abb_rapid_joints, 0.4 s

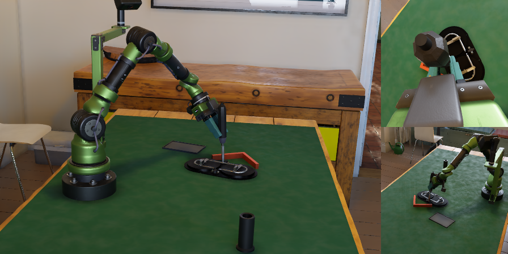R joints -39 32 19 98 -78 69 107, 391 302 886, 57 -24 -78, -54 -83 -14, 28. Camera 495 -1532 1449, -11 95 -29, 99 12 3
MoveAbsJ [-38.6,32.0,19.1,97.8,-78.2,68.9,106.8], vmax, fine, tool0;
g_MoveTo 27.7;

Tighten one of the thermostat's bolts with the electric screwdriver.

MoveAbsJ [-43.6,38.9,16.5,86.7,-79.2,81.3,93.4], vmax, fine, tool0;
g_MoveTo 0.0;
